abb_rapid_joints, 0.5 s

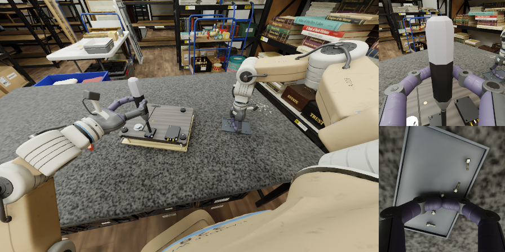R joints 110 56 -124 89 -74 7 -35, 386 -474 762, -4 -7 -100, -91 41 1, 0, tips 0 -7 130, 0 6 131. L joints 37 -6 -15 110 -57 -41 136, 489 -67 1011, 56 -82 -10, -82 -57 1, 25, tips 0 21 145, 0 -21 146. Torso joints 381. Base. Head -29 46. Camera 106 -42 1251, 61 -34 -72, -49 -87 0
T_ROB_R: MoveAbsJ [110.3,56.2,-124.0,89.0,-74.2,7.4,-34.5], vmax, fine, tool0;
T_ROB_R: g_MoveTo 0.0;
T_ROB_R: Set_thumb [0.0,-7.3,129.9];
T_ROB_R: Set_index [0.0,6.3,130.6];
T_ROB_L: MoveAbsJ [37.1,-6.5,-15.4,109.8,-57.4,-41.4,135.9], vmax, fine, tool0;
T_ROB_L: g_MoveTo 25.0;
T_ROB_L: Set_thumb [0.0,21.0,145.1];
T_ROB_L: Set_index [0.0,-20.6,146.1];
Set_torso [380.9];
Set_base [0.0,0.0,0.0];
Set_head [-29.4,45.6];

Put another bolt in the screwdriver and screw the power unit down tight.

T_ROB_R: MoveAbsJ [113.2,56.5,-123.2,89.9,-77.5,8.6,-34.5], vmax, fine, tool0;
T_ROB_R: Set_thumb [0.0,-4.3,128.2];
T_ROB_R: Set_index [0.0,1.3,127.8];
T_ROB_L: MoveAbsJ [37.1,-6.4,-15.4,109.8,-57.3,-41.3,135.9], vmax, fine, tool0;
T_ROB_L: g_MoveTo 10.0;
T_ROB_L: Set_thumb [0.0,-8.0,131.3];
T_ROB_L: Set_index [0.0,23.4,120.1];
